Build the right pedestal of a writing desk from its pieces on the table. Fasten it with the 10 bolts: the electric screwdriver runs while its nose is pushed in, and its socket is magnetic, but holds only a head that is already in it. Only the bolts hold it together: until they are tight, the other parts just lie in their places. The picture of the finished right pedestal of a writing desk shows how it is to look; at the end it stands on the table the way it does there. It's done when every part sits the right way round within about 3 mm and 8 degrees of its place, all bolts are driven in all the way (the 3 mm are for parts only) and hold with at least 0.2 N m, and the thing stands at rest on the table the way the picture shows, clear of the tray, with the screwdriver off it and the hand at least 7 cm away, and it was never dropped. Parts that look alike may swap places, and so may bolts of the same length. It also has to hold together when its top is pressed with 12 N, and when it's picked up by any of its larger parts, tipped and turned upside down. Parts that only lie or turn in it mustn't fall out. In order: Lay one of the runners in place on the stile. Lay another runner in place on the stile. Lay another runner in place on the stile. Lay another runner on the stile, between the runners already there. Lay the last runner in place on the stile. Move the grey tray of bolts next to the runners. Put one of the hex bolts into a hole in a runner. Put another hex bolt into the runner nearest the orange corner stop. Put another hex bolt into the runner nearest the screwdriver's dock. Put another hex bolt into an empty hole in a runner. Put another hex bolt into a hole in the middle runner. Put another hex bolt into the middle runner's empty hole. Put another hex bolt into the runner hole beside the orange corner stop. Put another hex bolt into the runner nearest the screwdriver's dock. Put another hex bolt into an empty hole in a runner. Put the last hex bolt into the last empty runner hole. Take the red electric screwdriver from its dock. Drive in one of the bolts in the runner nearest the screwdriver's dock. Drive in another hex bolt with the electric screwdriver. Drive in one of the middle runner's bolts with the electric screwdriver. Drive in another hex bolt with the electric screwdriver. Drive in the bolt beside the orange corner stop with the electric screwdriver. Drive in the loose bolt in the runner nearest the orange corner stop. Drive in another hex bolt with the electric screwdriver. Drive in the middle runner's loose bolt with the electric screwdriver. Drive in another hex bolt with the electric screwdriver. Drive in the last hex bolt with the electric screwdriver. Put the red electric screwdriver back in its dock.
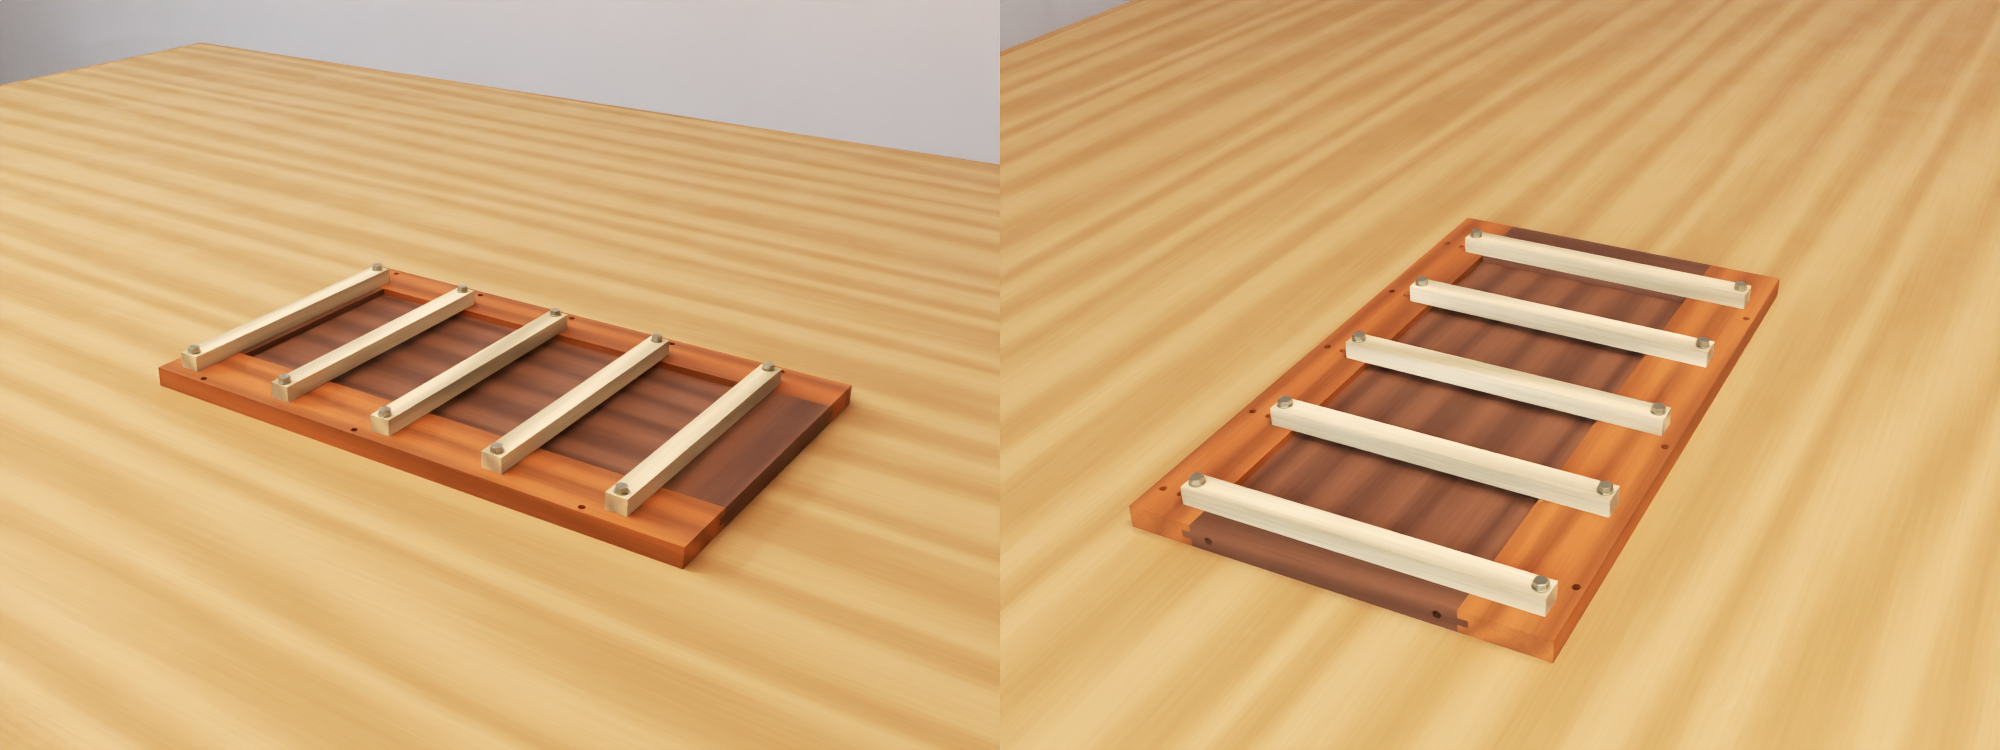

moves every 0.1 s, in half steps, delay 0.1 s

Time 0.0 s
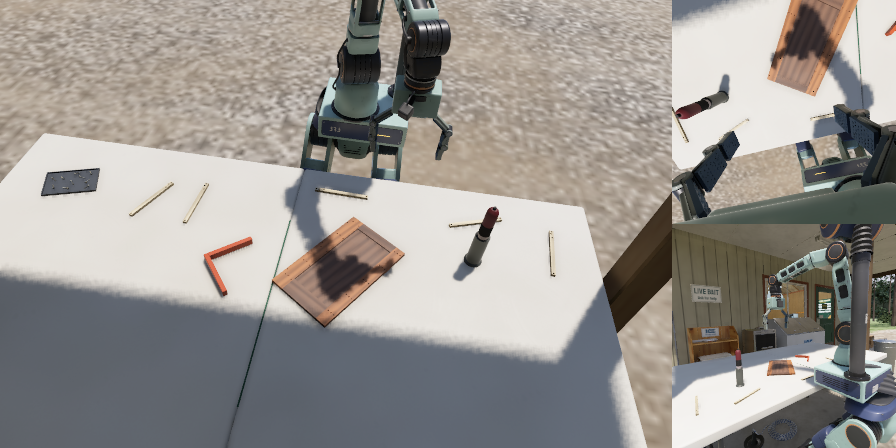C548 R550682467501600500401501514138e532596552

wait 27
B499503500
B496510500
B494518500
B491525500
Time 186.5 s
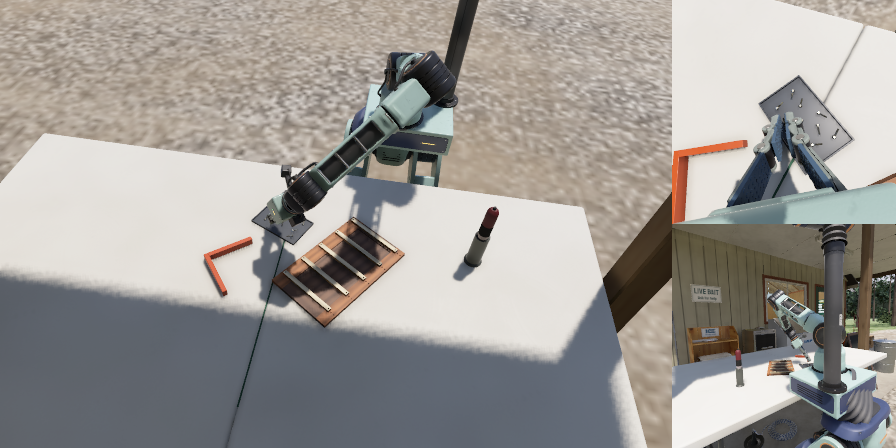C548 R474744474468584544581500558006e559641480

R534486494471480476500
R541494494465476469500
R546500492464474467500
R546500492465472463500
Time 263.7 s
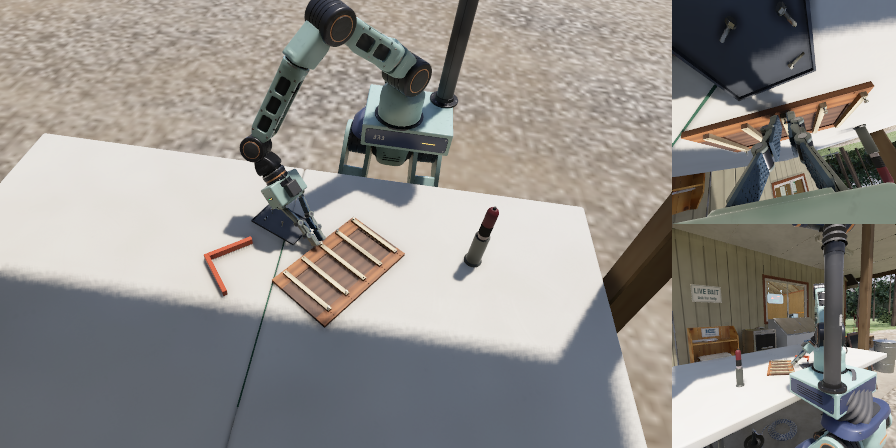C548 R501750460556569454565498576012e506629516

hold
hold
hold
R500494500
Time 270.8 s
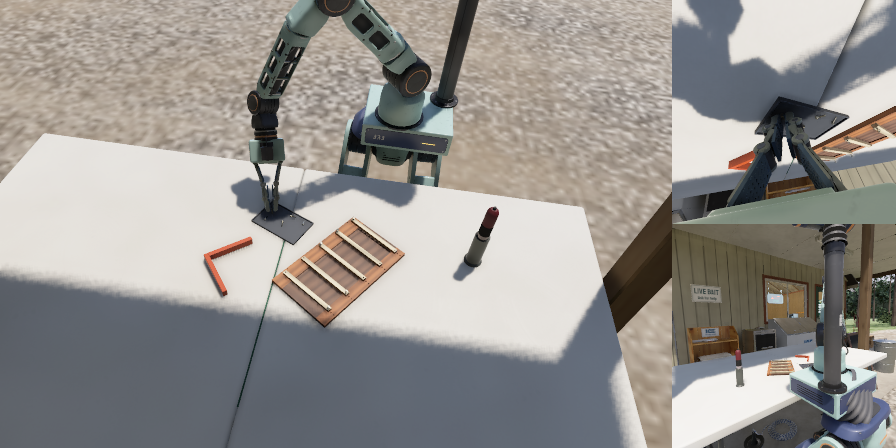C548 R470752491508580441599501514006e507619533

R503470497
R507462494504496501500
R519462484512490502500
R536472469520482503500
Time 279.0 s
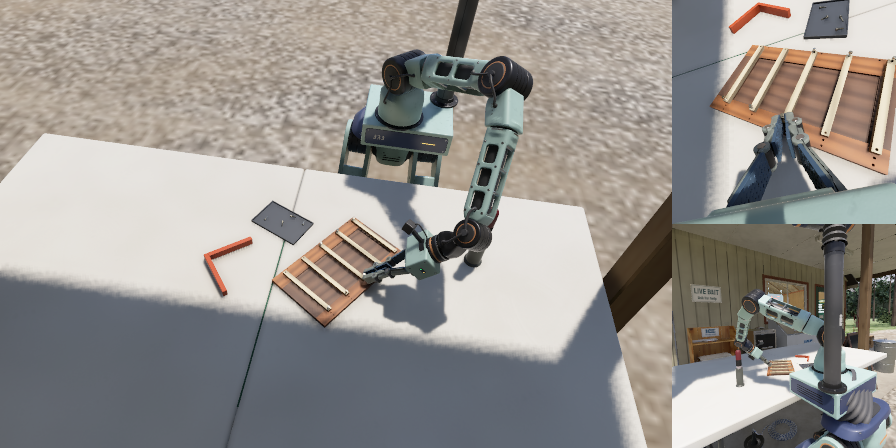C548 R536748430429570510515501599006e605647488

hold
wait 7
R500500500500500500505
hold
hold
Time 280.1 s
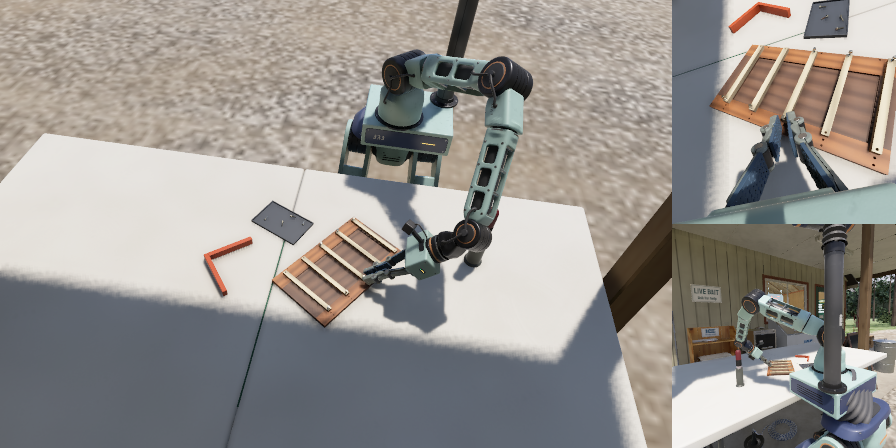C548 R536748430429570510515501599011e605647488

hold
hold
hold
hold
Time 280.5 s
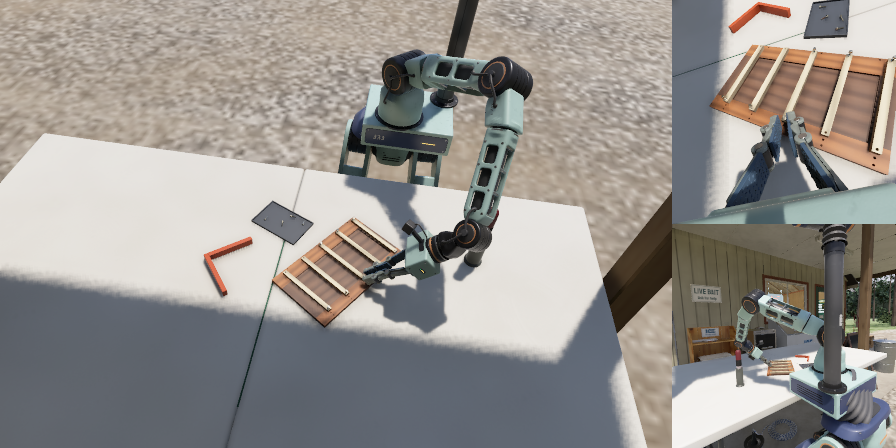C548 R536748430429570510515501599011e605647488

hold
hold
hold
hold
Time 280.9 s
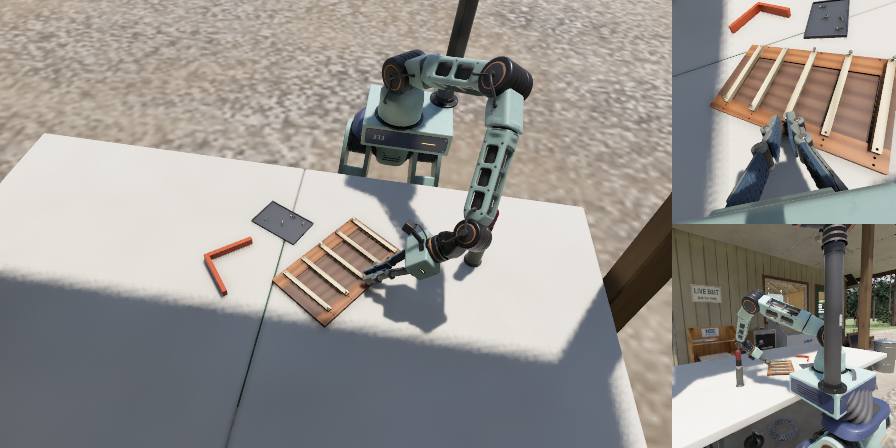C548 R536748430429570510515501599011e605647488

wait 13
R500494500
R499486502500502500500
R492476505500506500500
R482472512500512500500
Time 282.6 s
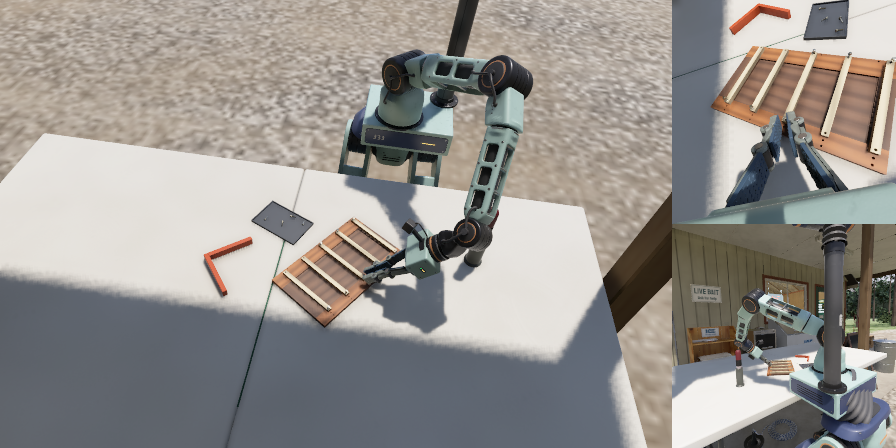C548 R536747430429570510515501599011e604646489

R464474527499526497500
R445482541500538496504
R429492552500550496500
R420498557498556495500
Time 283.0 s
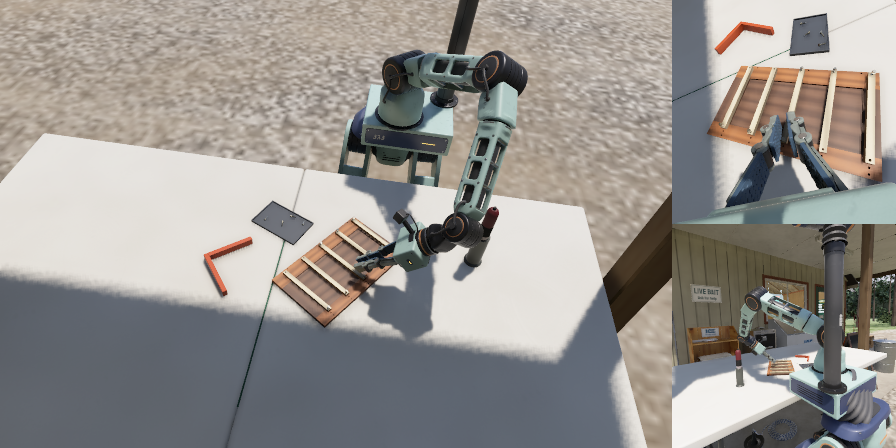C548 R529742436433571522533501595012e599643487

R417502558498560495497
R415500559498560495500
R412500560496560494500
R411498564496560494500
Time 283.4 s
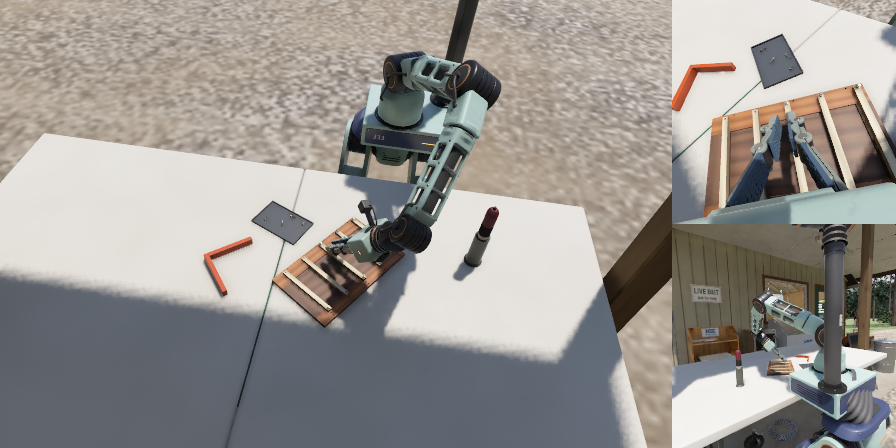C548 R512742448451574547570500572013e582646479

R413500563495560496500
R417502560495560496500
R416500562494560498500
R417500560494558498500
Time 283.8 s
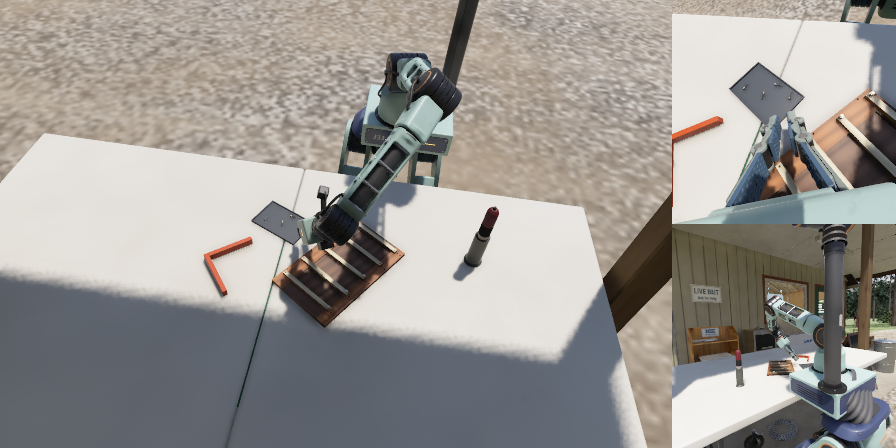C548 R494742461479577560594499533013e560650476

R417498558494558498500
R417500554496558500500
R425504548496552500500
R440510543496542500500
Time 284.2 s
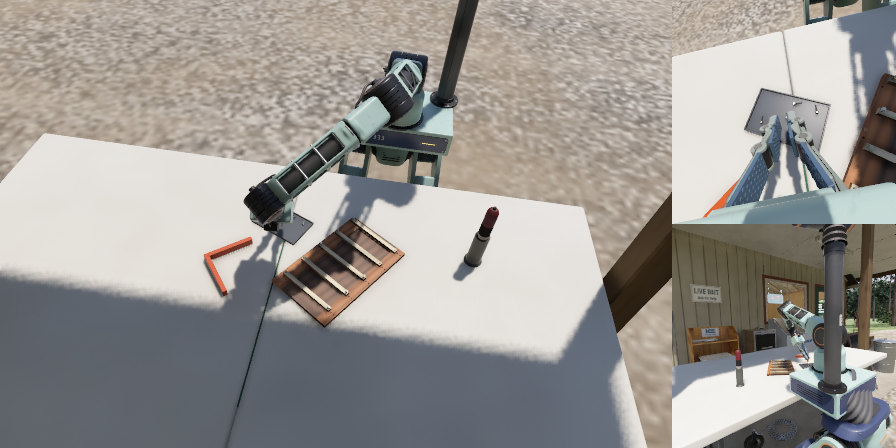C548 R476741473507579560599499490013e535655478

R462518530497526501500
R478524517497514501500
R494528504
R499526502500502500500
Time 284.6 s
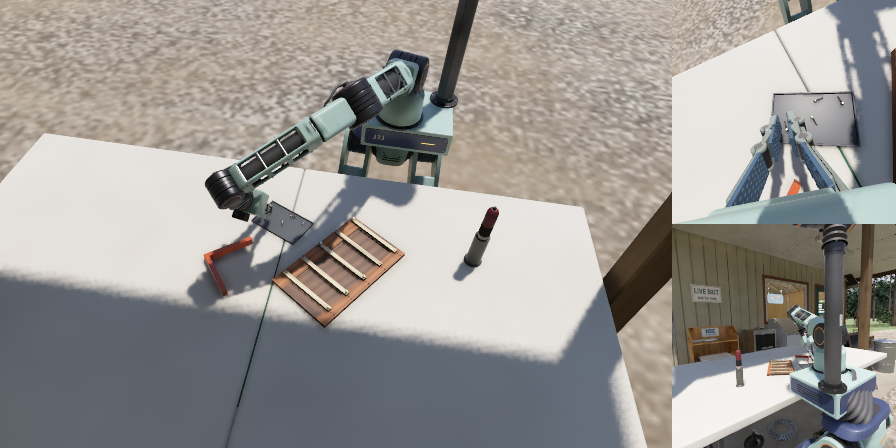C548 R466745479521581555595498468013e522660482

R502520501
R500512500
hold
hold
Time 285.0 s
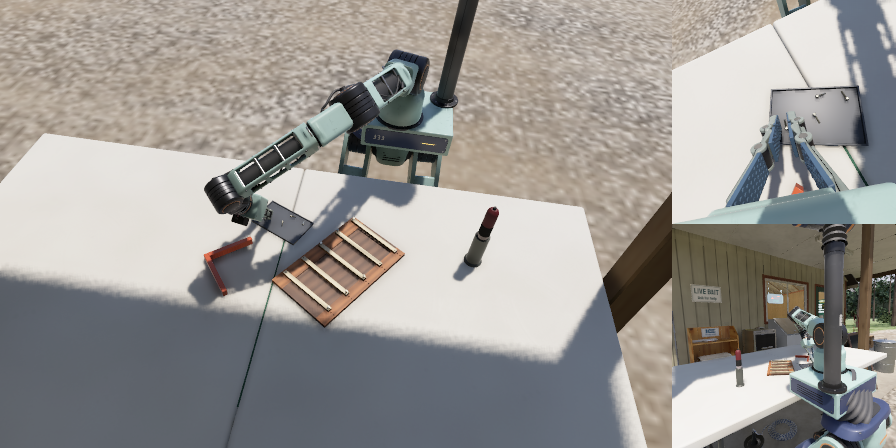C548 R466749480521581555594498467013e521663482

hold
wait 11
R500504500
R500506500
R499508502
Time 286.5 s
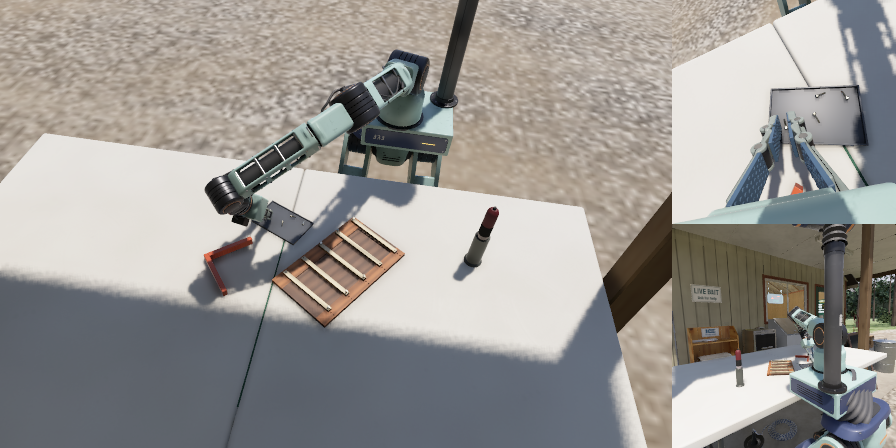C548 R466750479521581555594498467013e521663482

R499508502500500500497
R500506500
R501504498
hold
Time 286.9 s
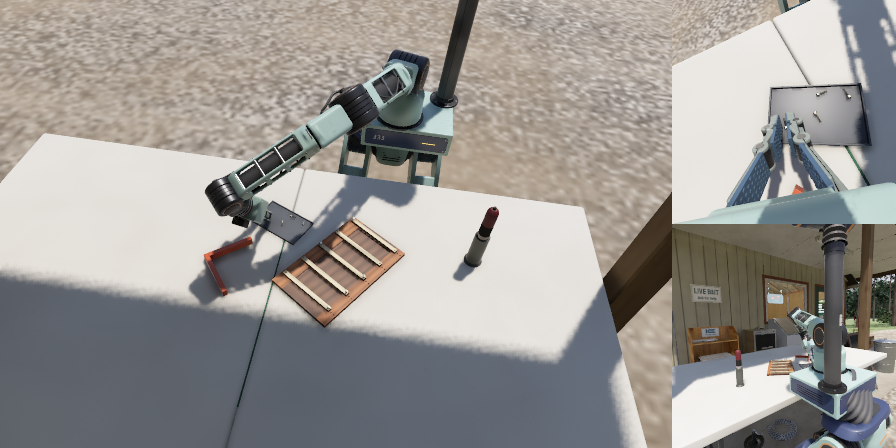C548 R466751480521581555594498467009e521664482

R502502501
R502502501500500500497
hold
hold
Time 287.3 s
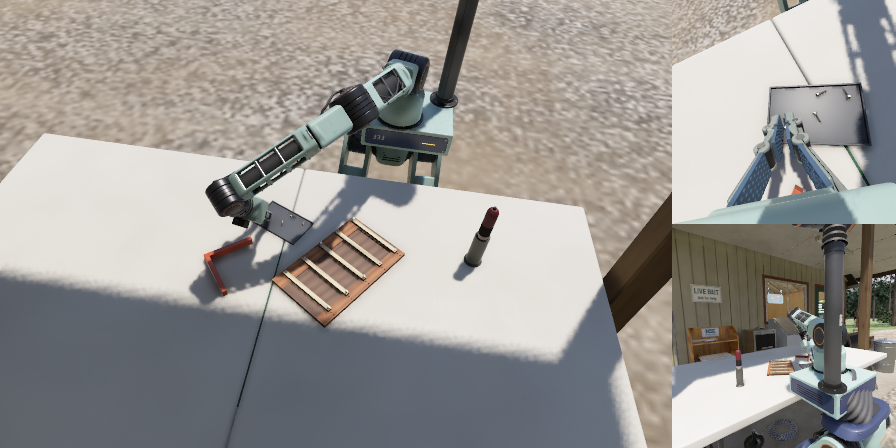C548 R467751480521581555594498467006e521664481

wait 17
R500496500
R500490500
R498476499
R499466497497498501500
R503462493492492503500
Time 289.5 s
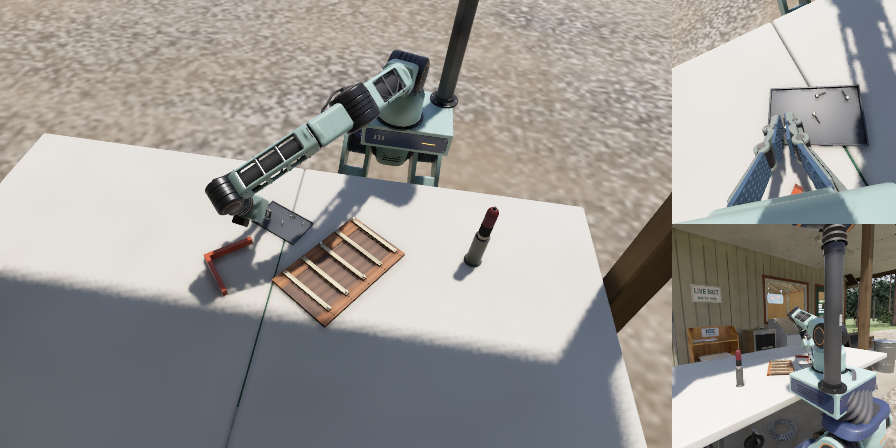C548 R467749479521581555594498467006e521663482

R507468483485486505500
R510478469472478506500
R510490457461470506500
R513496449455464504500
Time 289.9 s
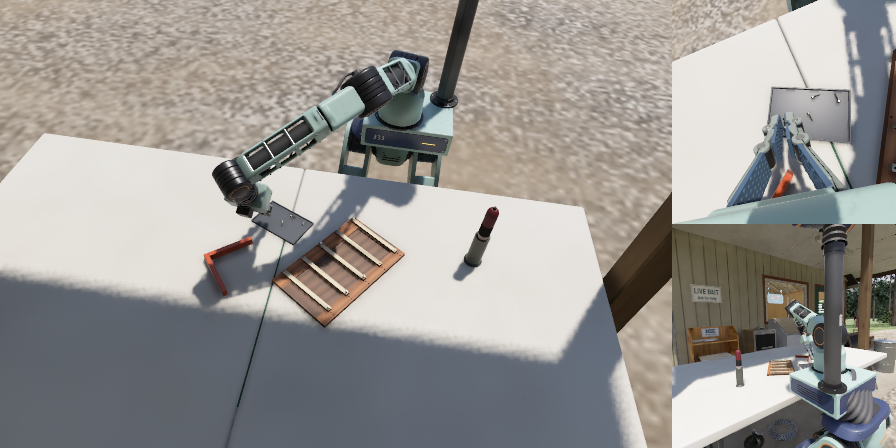C548 R468742476513588546597497477006e528650483

R513498445450460502500
R514498443447460499500
R515498444448460495500
R517502446450460489500
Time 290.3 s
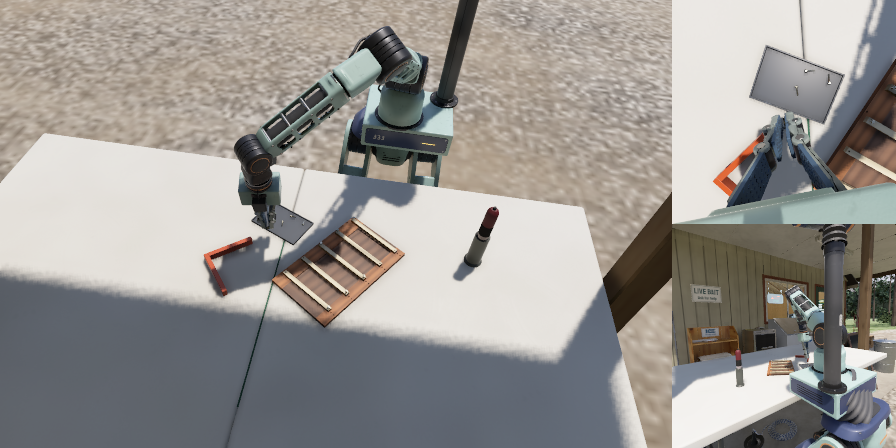C548 R470742465503599514600496507006e535632491

R518502449451460488500
R516500448451460483500
R517498444453458477500
R515498446454458474500
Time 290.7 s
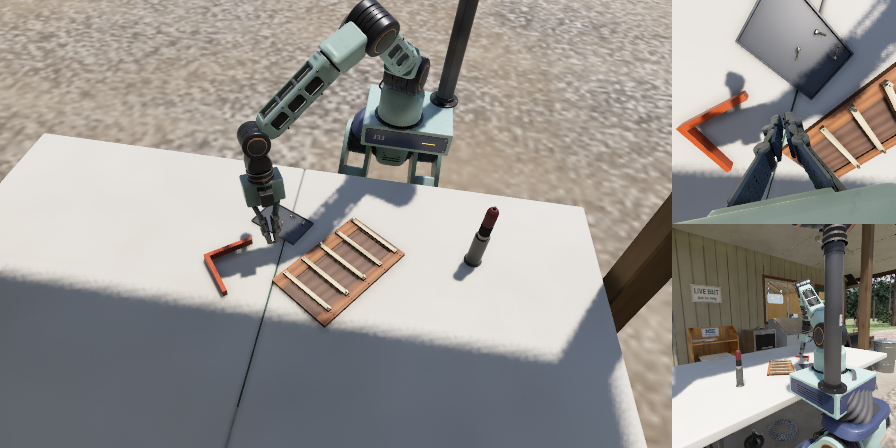C548 R474743454513597480592495538006e526625502

R518498447455458472500
R517500451458462469500
R515502455465464469500
R513510466473472475500
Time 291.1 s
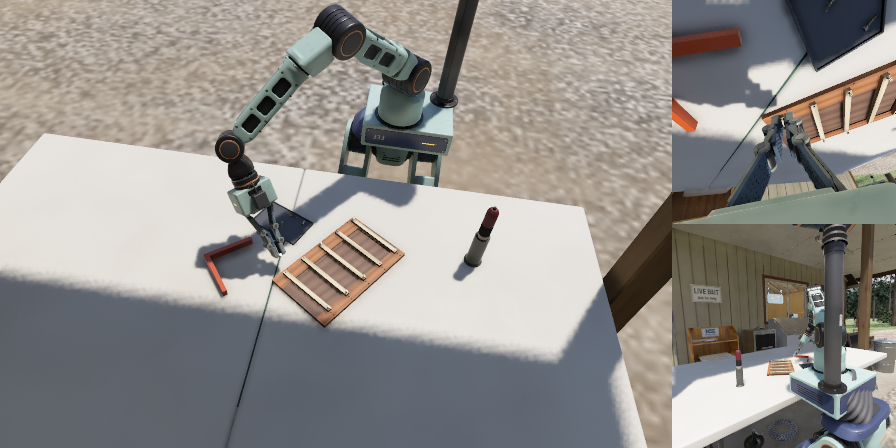C548 R477743442540582460575495566006e509634507

R511518478483482483500
R504522489491492490500
R501522496
R500518500498500499500
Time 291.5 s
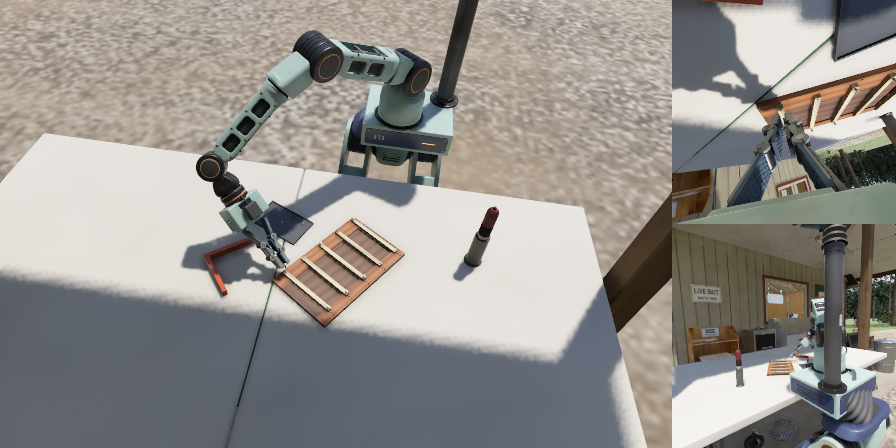C548 R479746437557570457564496577006e499647507

R500512500
R500506500
R499502502
hold
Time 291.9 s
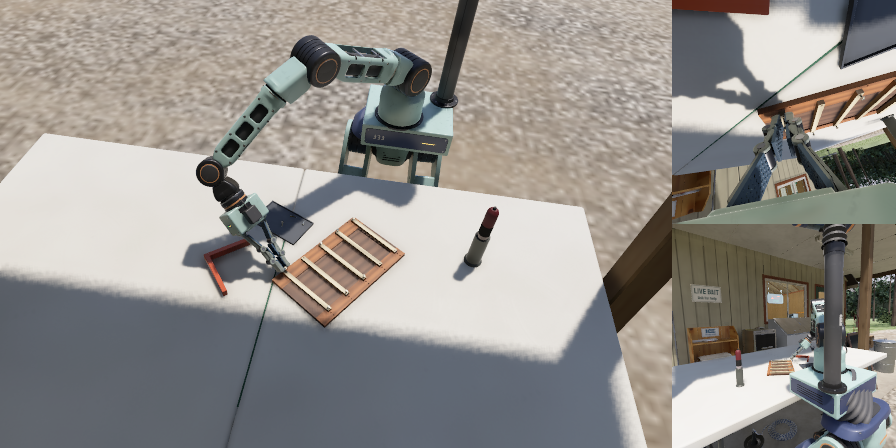C548 R479749437557570457564496577006e498649507

hold
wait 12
R501502498
R501504498
R501504498
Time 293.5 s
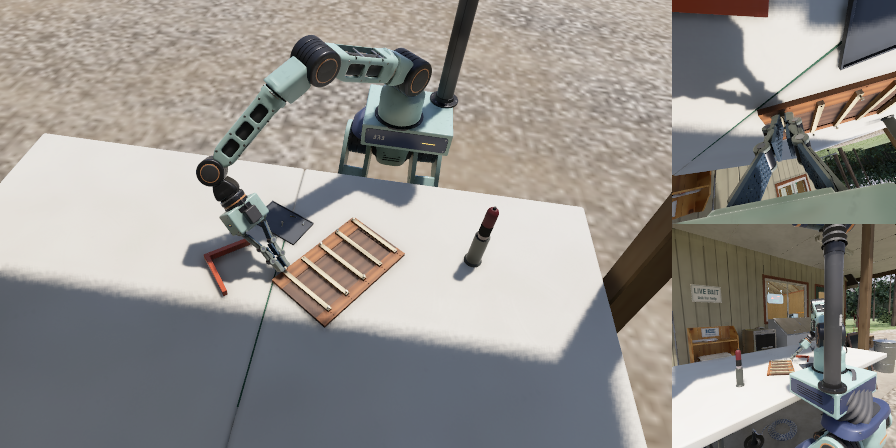C548 R479749437557570457564496577006e498649507

R500504500
R500506500
hold
hold
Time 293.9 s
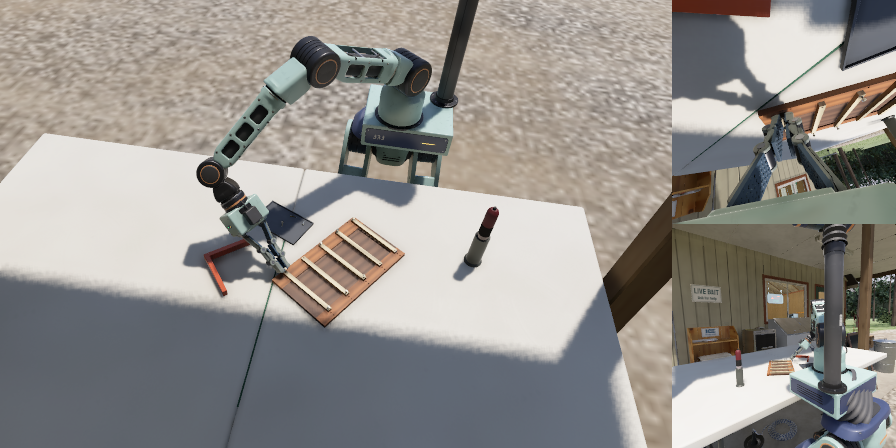C548 R479749437557570456564496577006e498650506

hold
hold
hold
hold
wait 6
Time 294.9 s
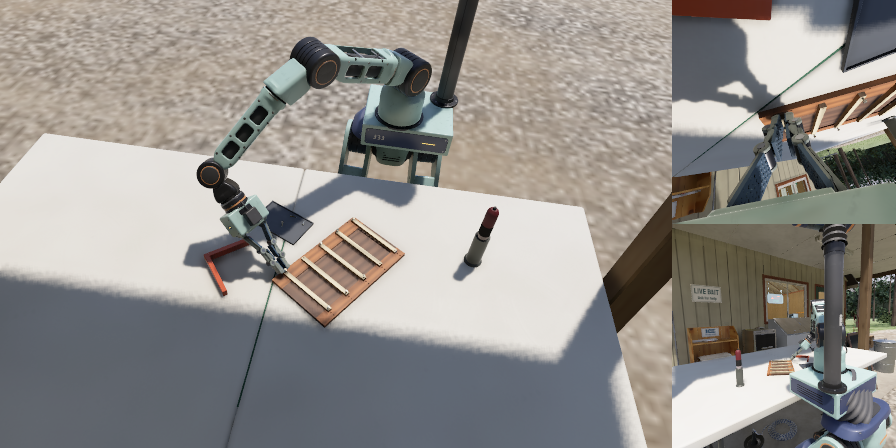C548 R479750437557570457564496577006e498650506

hold
hold
R500500500500500500505
hold
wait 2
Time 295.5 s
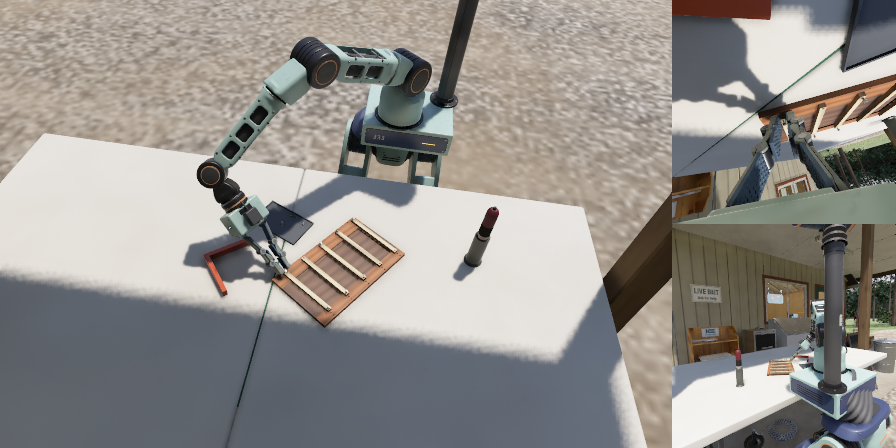C548 R479750437557570457564496577012e498650506

hold
hold
hold
hold
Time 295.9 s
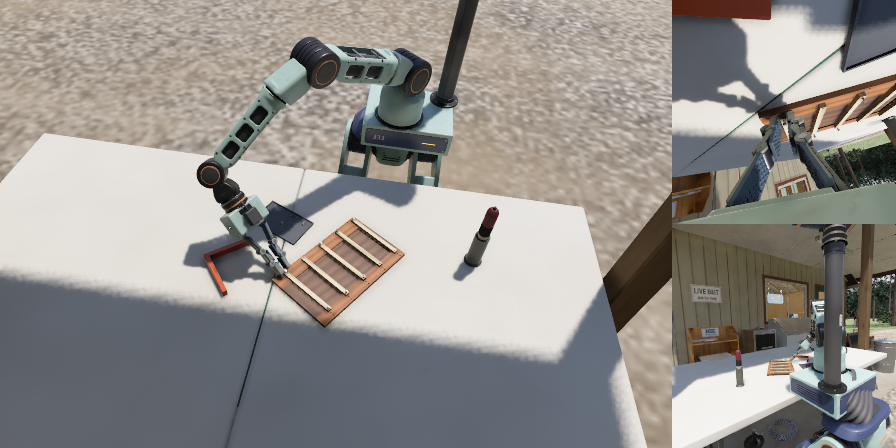C548 R479750437557570457564496577012e498650506

hold
hold
hold
hold
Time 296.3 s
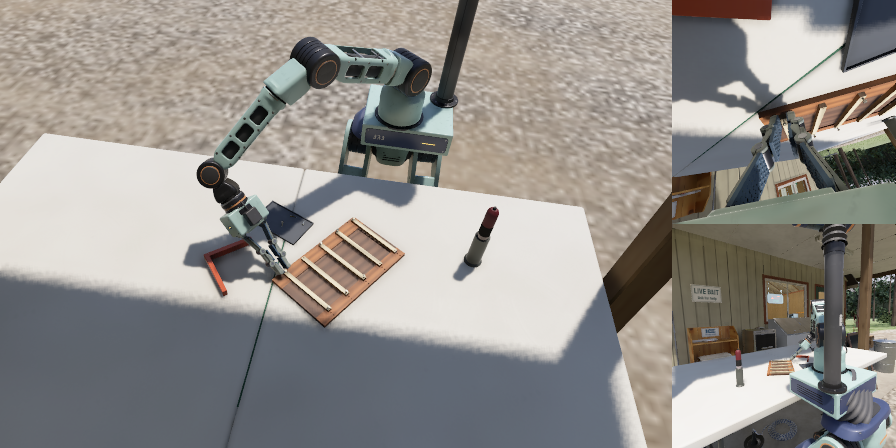C548 R479750437557570457564496577012e498650506

hold
hold
hold
hold
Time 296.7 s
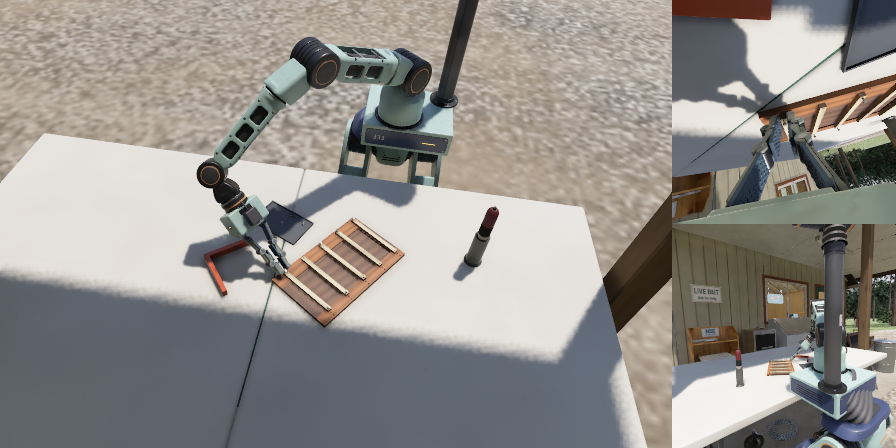C548 R479750437557570457564496577012e498650506

hold
hold
hold
hold
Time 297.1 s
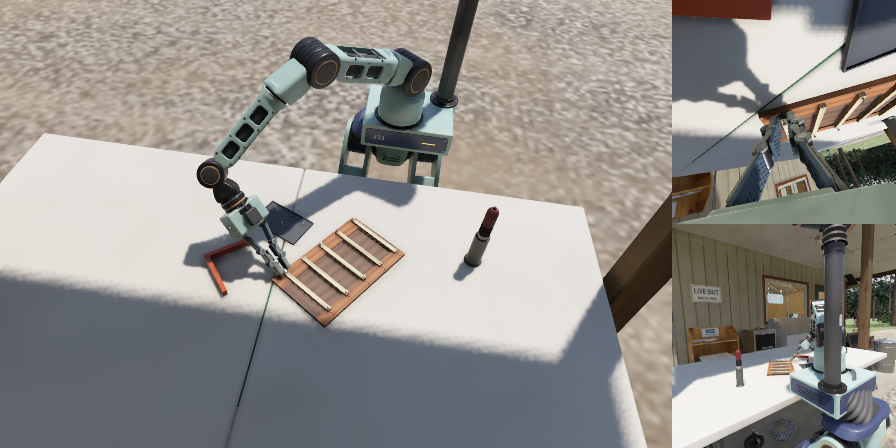C548 R479750437557570457564496577012e498650506

hold
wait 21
R500496500
R502490501
R500480504500502500500
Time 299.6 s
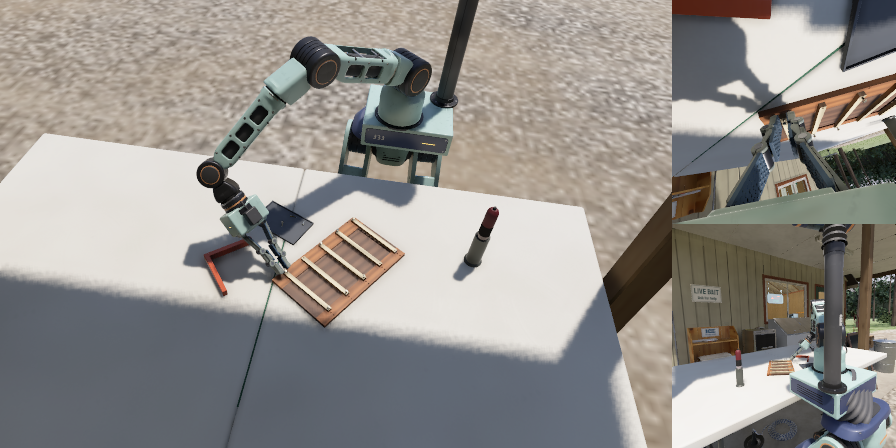C548 R479750437557570457564496577012e498650506

R499470513501508503500
R497468529501518503500
R498472549502532505500
R499484570506546507504
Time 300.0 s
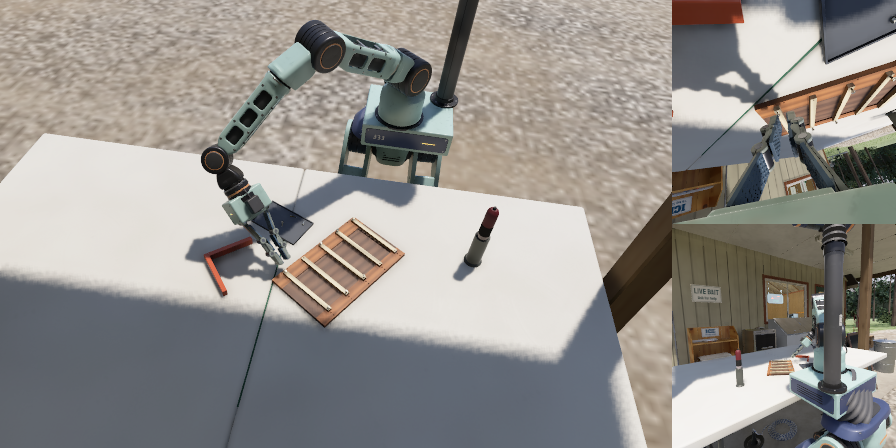C548 R479744441551571451571497570012e501642510

R497492591508558507500
R495500601510564508497
R496500604510564506500
R500502599511560504500
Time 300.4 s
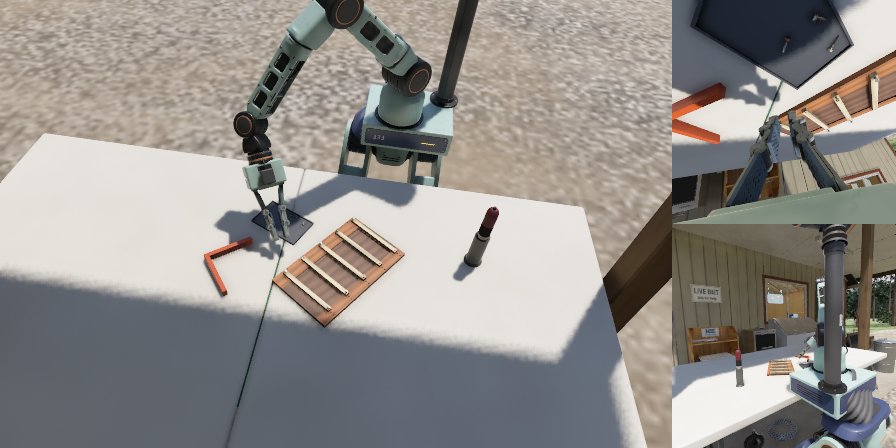C548 R478742461522576439595499532013e510621523

R501508586511552504500
R502516567510540502500
R500522545506526500500
R498526523504514500500
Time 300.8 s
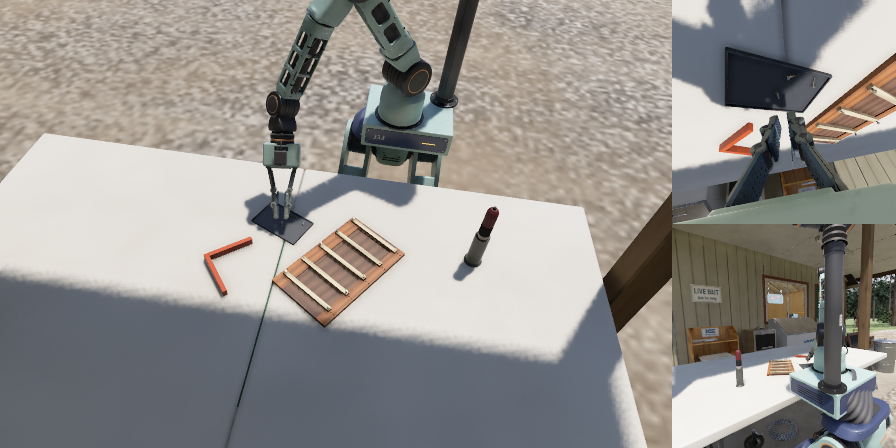C548 R479744477498580440600501497013e519611532

R502528507
R503522499
R501514498
R498508499
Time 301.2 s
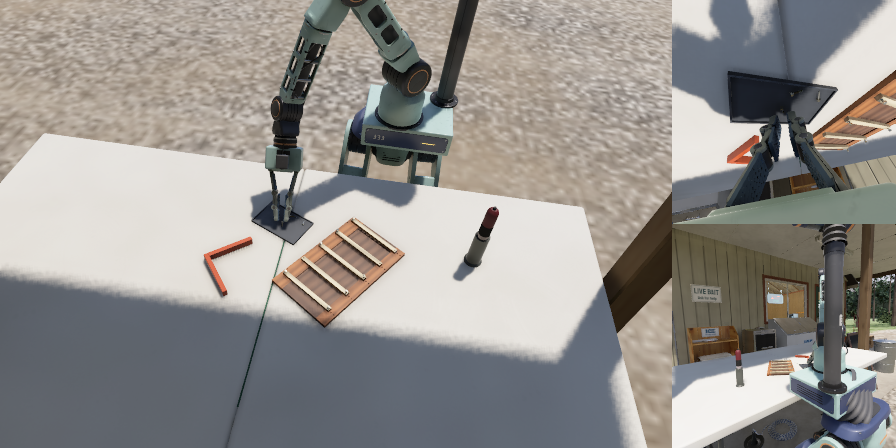C548 R479749479496581441600501493013e516612531

hold
R500500500
hold
hold
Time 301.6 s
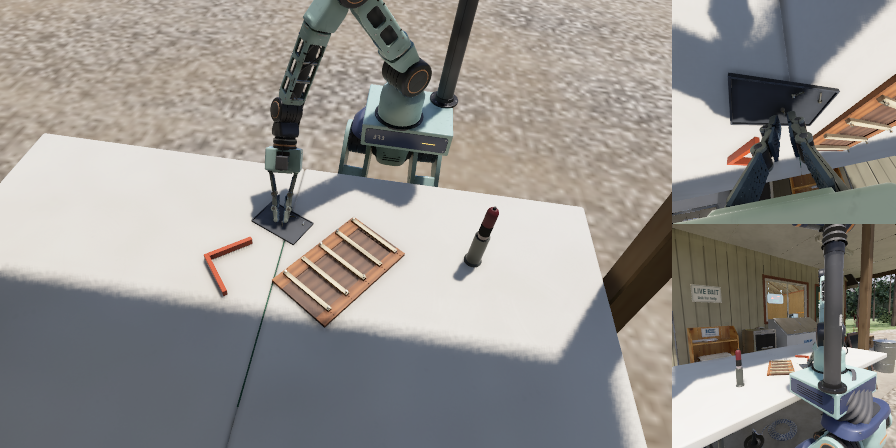C548 R478750479496581441600501493013e516613531

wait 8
R500502500
R503504499
R503506499
R503508499
R503508499
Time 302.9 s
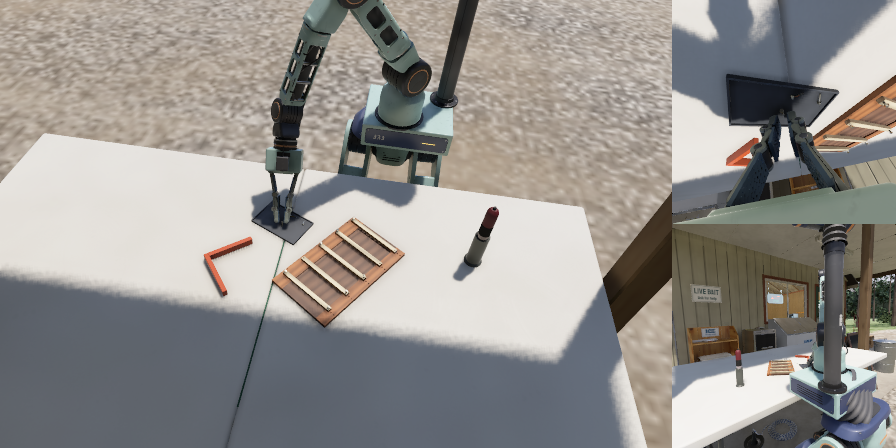C548 R479751479496581441600501494013e515614531

R502508501500500500496
R500506500
hold
hold
